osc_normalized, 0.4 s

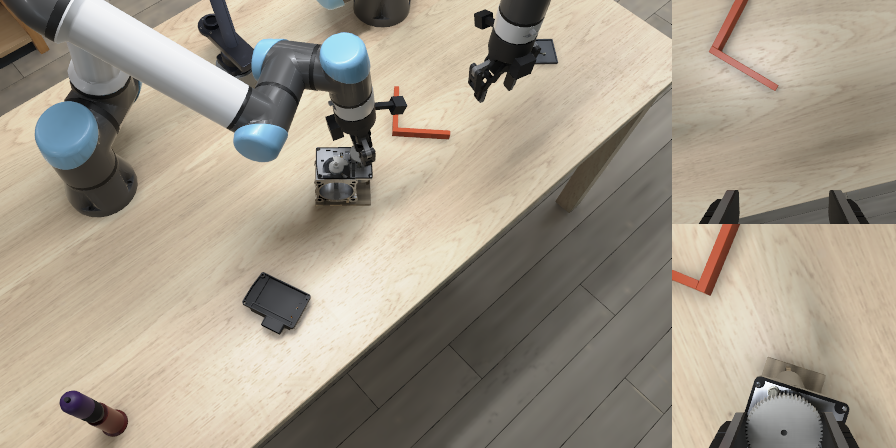R 428 10 150, 5 13 -99, 92 -39 -1, 48. L 541 247 252, 0 0 -100, 25 97 0, 58. Camera 916 -481 1163, -34 30 -89, 66 75 0

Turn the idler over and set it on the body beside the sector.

[-0.024, -0.080, -0.031, 0.009, 0.011, 0.000, 0.10, 0.000, 0.000, 0.000, 0.000, 0.000, 0.000, -0.37]
